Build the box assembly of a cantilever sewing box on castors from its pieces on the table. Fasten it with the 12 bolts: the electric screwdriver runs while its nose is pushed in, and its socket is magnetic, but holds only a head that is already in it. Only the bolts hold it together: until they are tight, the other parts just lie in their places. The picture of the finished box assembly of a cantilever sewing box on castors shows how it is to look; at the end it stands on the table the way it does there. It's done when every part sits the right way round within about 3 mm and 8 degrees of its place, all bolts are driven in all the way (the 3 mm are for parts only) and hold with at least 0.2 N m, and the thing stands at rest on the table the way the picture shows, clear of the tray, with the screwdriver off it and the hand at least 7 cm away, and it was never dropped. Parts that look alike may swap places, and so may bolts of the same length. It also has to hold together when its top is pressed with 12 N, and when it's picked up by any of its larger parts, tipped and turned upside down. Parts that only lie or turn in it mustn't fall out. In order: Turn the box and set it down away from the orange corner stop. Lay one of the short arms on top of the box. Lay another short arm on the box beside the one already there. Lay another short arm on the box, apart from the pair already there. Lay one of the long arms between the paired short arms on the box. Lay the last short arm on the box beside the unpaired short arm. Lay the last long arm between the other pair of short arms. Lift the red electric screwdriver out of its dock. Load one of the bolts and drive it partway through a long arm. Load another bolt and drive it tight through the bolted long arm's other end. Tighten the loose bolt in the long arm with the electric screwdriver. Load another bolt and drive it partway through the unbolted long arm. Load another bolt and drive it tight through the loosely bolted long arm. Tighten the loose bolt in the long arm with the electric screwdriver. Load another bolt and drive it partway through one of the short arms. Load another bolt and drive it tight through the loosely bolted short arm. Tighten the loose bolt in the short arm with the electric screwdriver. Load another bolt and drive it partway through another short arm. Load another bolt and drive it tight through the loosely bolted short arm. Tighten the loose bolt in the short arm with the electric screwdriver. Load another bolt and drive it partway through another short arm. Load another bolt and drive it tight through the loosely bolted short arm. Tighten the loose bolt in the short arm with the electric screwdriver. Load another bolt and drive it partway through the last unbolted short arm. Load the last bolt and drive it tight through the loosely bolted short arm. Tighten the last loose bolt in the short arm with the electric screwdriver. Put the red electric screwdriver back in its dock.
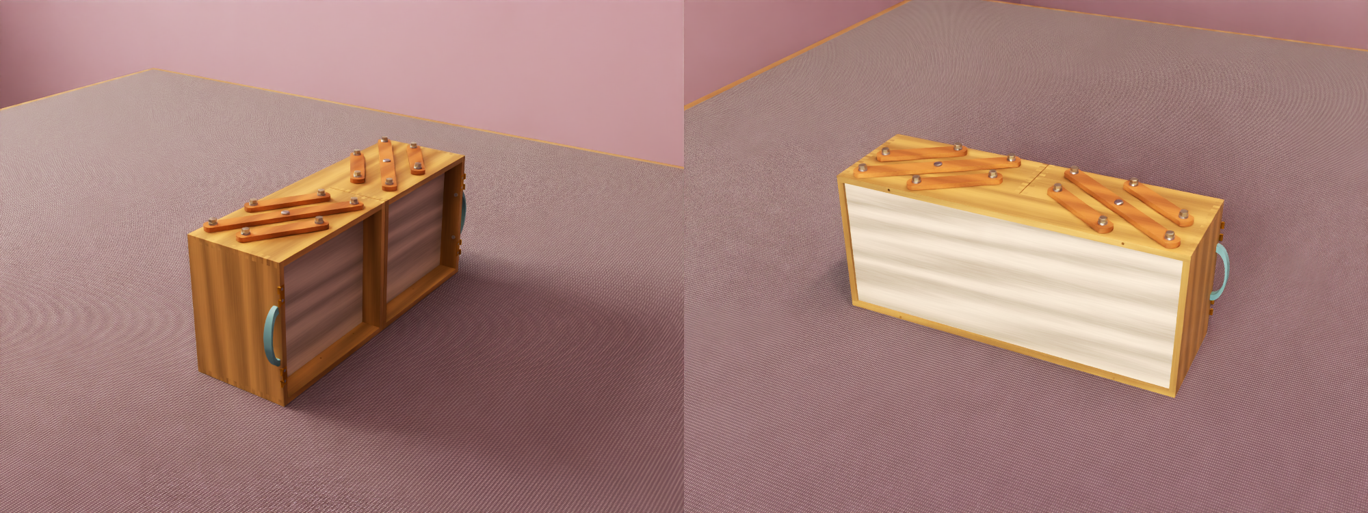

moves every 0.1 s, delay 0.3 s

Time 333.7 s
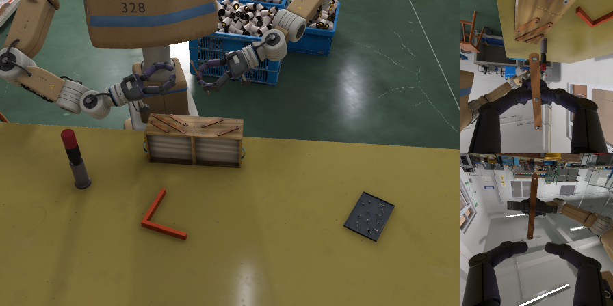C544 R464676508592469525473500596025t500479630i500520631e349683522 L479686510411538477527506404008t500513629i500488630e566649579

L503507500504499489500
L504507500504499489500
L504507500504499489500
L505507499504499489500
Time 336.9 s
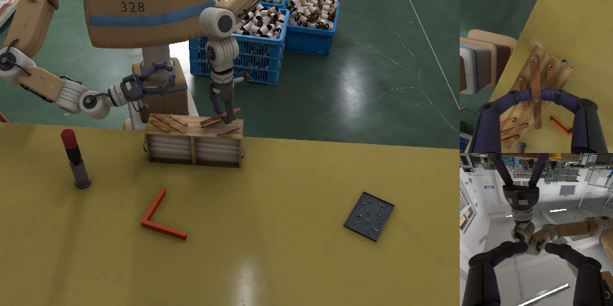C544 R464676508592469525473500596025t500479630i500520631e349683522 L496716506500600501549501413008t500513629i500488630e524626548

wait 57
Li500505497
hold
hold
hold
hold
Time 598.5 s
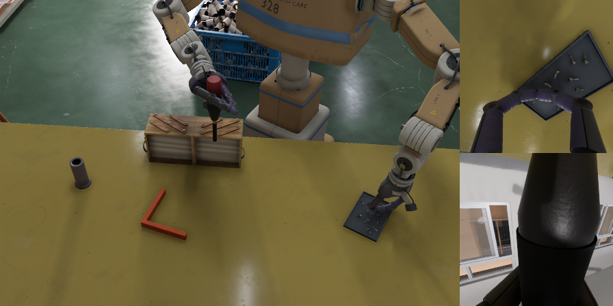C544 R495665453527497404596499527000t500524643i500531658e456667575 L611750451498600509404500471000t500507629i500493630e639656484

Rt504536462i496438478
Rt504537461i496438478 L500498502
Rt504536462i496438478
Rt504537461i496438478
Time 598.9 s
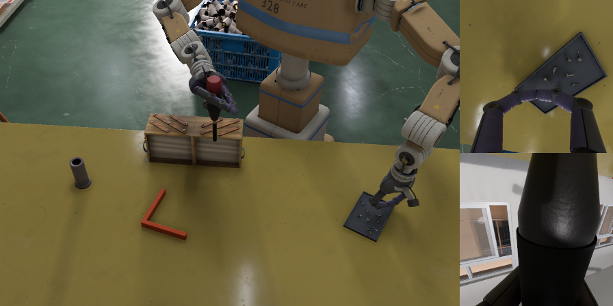C544 R495665453527497404596499527000t500524643i500531658e456667575 L611747451498600509404500471000t500507629i500493630e641654484

Rt504536462i496438478
Rt504537461i496438478
Rt504536462i496438478
Rt504537461i496438478
Rt504536462i496438478
Rt504537461i496438478
Rt504536462i496438478
Rt504537461i496438478
Rt504536462i496438478 L499497502500499500500
Rt504537461i496438478 L499495502500498501500
Rt504536462i496438478 L494491503500495502500
Rt504537461i496438478 L488488504502489504500t500499500e498494499
Rt504536462i496438478 L478486506504480506500
Rt504537461i496438478 L467485508506471509500
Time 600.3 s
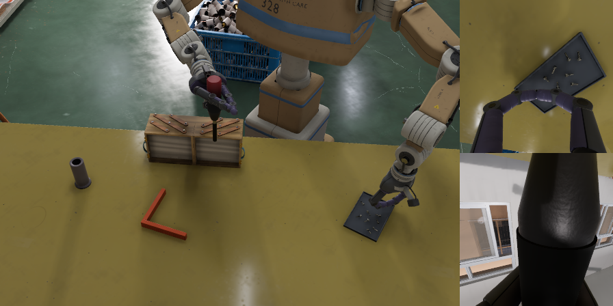C544 R495665453527497404596499527000t500524643i500531658e456667575 L611746451497600509405500470000t500507629i500493630e641654484

Rt504536462i496438478 L460485510508465511500i500503498
Rt504537461i496438478 L458484511511462512500
Rt504536462i496438478 L458484511513463513500
Rt504537461i496438478 L456484511515464513500
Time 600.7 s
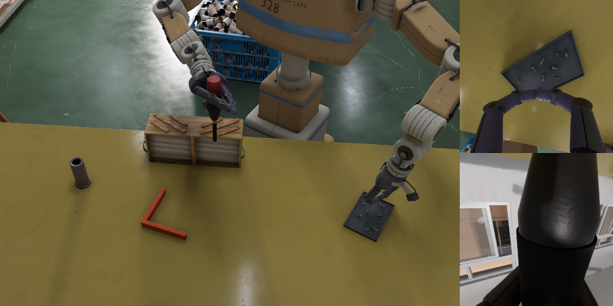C544 R495665453527497404596499527000t500524643i500531658e456667575 L602742452486598511416494445000t500507630i500493630e642653484

Rt504536462i496438478 L455485511515469514500
Rt504537461i496438478 L455486511513477515500
Rt504536462i496438478 L456486511509486516500
Rt504537461i496438478 L456486511506493517500
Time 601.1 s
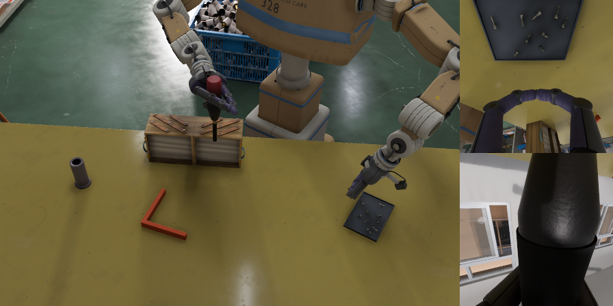C544 R495665453527497404596499527000t500524643i500531658e456667575 L583736456463592514457496410000t500507630i500494630e643655485

Rt504536462i496438478 L455487511504496518500
Rt504537461i496438478 L455488510503498518500
Rt504536462i496438478 L456488510503499518500
Rt504537461i496438478 L455486511503499518500
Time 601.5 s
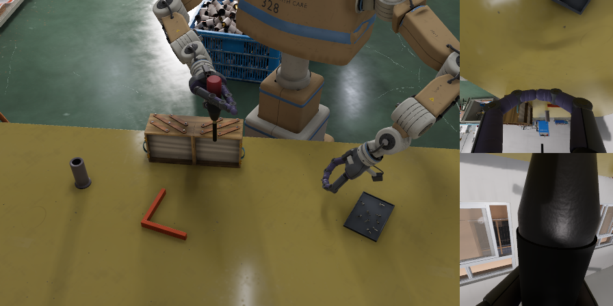C544 R495665453527497404596499527000t500524643i500531658e456667575 L564730459441579515479503402000t500507630i500494630e644660487

Rt504536462i496438478 L456486511502498518500
Rt504537461i496438478 L456487512502498518500
Rt504536462i496438478 L455487512502498519500
Rt504537461i496438478 L455486511502498518500t500498499i500502499
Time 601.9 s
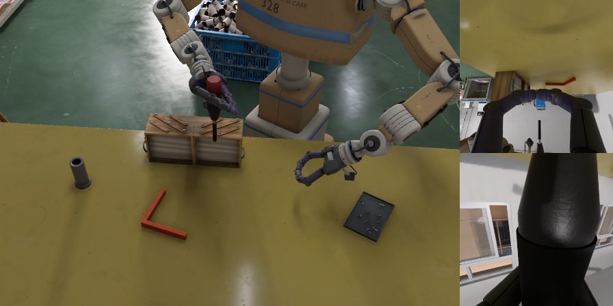C544 R495665453527497404596499527000t500524643i500531658e456667575 L544725463423561517481503402000t500507630i500494630e640666487

Rt504536463i496438478 L455486510502498518500
Rt504537461i496438478 L456487509502498518500
Rt504536462i496438478 L455487510502498518500
Rt504537461i496438478 L455488511502498517500
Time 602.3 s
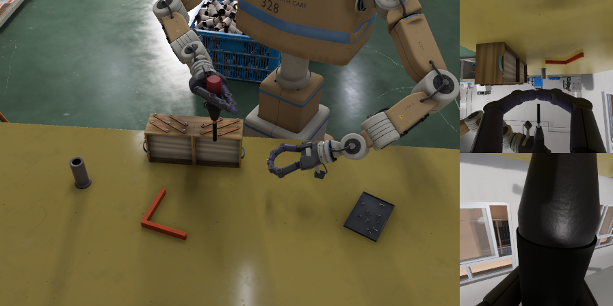C544 R495665453527497404596499527000t500524643i500531658e456667575 L525719466409539516483501401000t500507630i500494630e633675489

Rt504536462i496438478 L458489511502498516500
Rt504537461i496438478 L465492509501498512500
Rt504536462i496438478 L471493507501499509500
Rt504537461i496438478 L477495505500499505500
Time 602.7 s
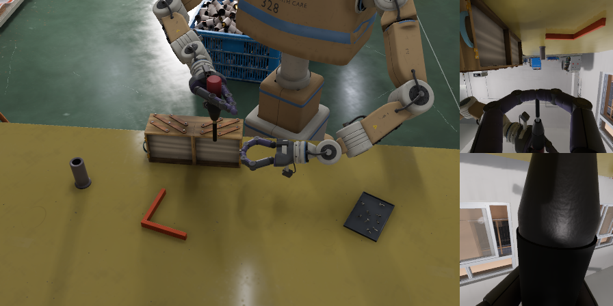C544 R495665453527497404596499527000t500524643i500531658e456667575 L506713469402514516484501401000t500507630i500494630e620684492

Rt504536462i496438478 L484496505500499502500
Rt504537461i496438478 L491497504
Rt504536462i496438478 L495498502
Rt504537461i496438478
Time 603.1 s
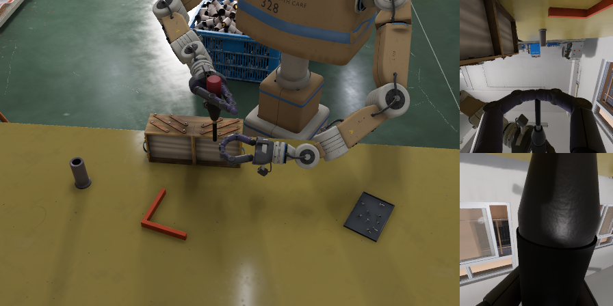C544 R495665453527497404596499527000t500524643i500531658e456667575 L493711471401501515485500401000t500507630i500494630e607688495

Rt504536462i496438478
Rt504537461i496438478
Rt504536462i496438478
Rt504537461i496438478
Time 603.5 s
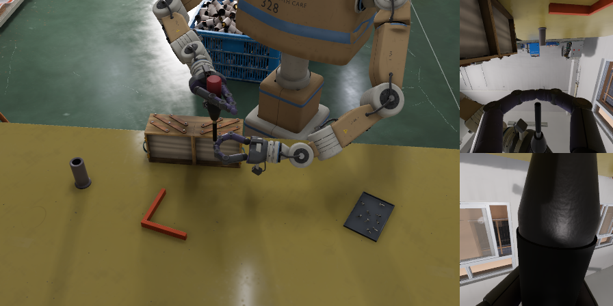C544 R495665453527497404596499527000t500524643i500531658e456667575 L491710472401500514486500401000t500507630i500494630e605688495

Rt504536462i496438478
Rt504537461i496438478
Rt504536462i496438478
Rt504537461i496438478
Rt504536462i496438478
Rt504537461i496438478
Rt504536462i496438478
Rt504537461i496438478
Rt504536462i496438478
Rt504537461i496438478
Rt504536462i496438478
Rt504537461i496438478
Rt504536462i496438478
Rt504537461i496438478
Rt504536462i496438478
Rt504537461i496438478
Rt504536462i496438478
Rt504537461i496438478
Rt504536462i496438478
Rt505537461i496438478
Rt504536462i496438478
Rt505537461i496438478
Rt504536462i496438478
Rt505537461i496438478
Rt504536462i496438478
Rt505537461i496438478
Rt504536462i496438478
Rt505537461i496438478
Rt504536462i496438478
Rt505537461i496438478
Rt504536462i496438478
Rt505537461i496438478
Rt504536462i496438478
Rt505537461i496438478
Rt504536462i496438478
Rt505537461i496438478
Rt504536462i496438478
Rt505537461i496438478
Rt505536462i496438478
Rt505537461i496438478
R500499502t505536462i496438478
Rt505537461i496438478
R499501502501501501500t505536462i496438478
R498502502t505537461i496438478 L500497502
R498502502501501500500t505536462i496438478
R499501502t505537461i496438478
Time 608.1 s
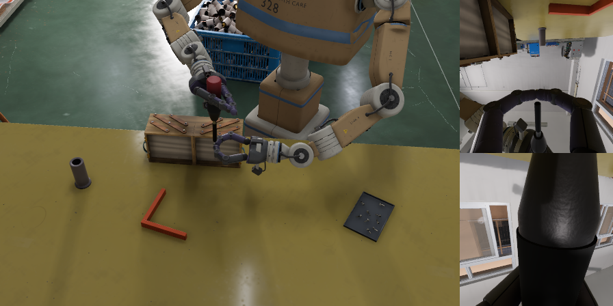C544 R495665454527497404596499527000t500524643i500531658e456667575 L491711472401500514486500401000t500507630i500494630e605688495

R499500502500501500500t505536462i496438478
R500499502t505537461i496438478
Rt505536462i496438478
Rt505537461i496438478
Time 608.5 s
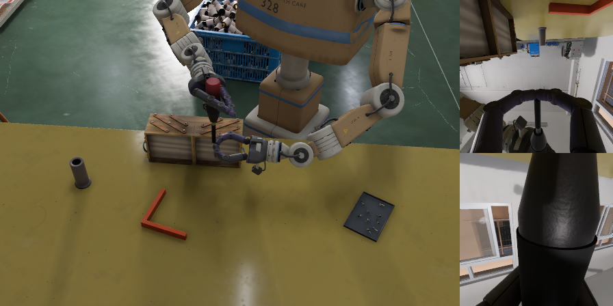C544 R494666454526498403597499526000t500524643i500531658e456668575 L490710472401500514486500401000t500507630i500494630e605688495

Rt505536462i496438478
Rt505537461i496438478
Rt505536462i496438478
Rt505537461i496438478
Rt505536462i496438478
Rt505537461i496438478
Rt505536462i496438478
Rt505537461i496438478
Rt505536462i496438478
Rt505537461i496438478
Rt505536462i496438478
Rt505537461i496438478
Rt505536462i496438478
Rt505537461i496438478
Rt505536462i496438478
Rt505537461i496438478
Rt505536462i496438478
Rt505537461i496438478
Rt505536462i496438478
Rt505537461i496438478
Rt505536462i496438478
R501499502t505537461i496438478
R501500503t505536462i496438478
R501500503t505537461i496438478
R501500502501499500500t505536462i496438478
